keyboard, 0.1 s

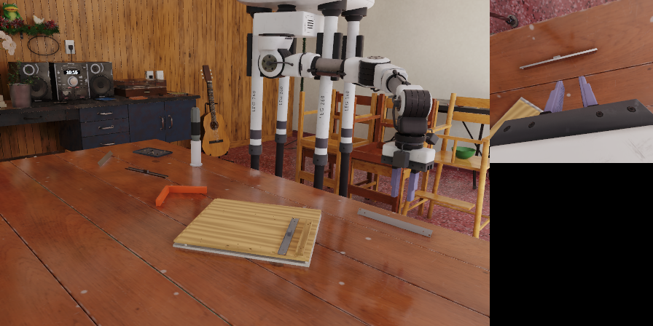R 397 336 947, 0 100 0, 70 0 -72, 29. Base. Camera 439, 0 27 96, 100 -2 0

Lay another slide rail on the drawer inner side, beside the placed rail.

B -2 -7 0.0
